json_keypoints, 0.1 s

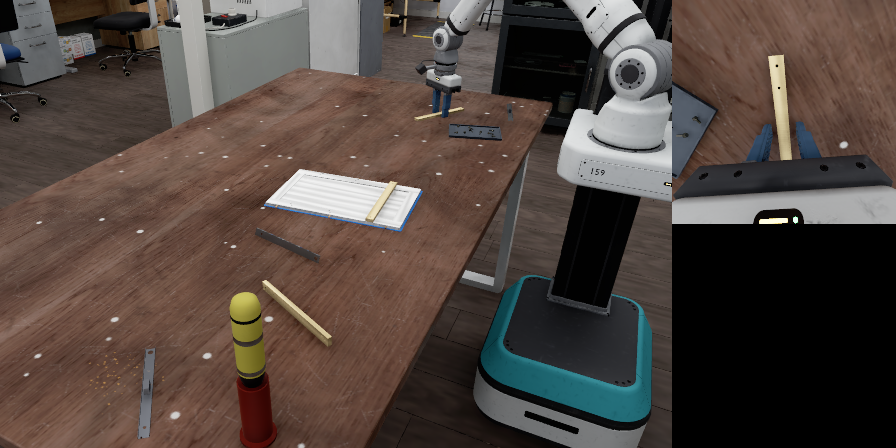R -220 -519 13, 0 -1 -100, -54 -84 1, 33. Base. Camera 1450 -61 603, -77 -38 -51, -44 90 0
{"arm": {"points": [-219.7, -518.7, 132.6, -205.6, -496.9, 12.4, -234.5, -541.9, 12.7]}, "base": [0.0, 0.0, 0.000]}

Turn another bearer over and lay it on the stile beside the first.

{"arm": {"points": [-219.5, -519.3, 132.3, -205.2, -497.5, 12.1, -234.3, -542.4, 12.5]}}
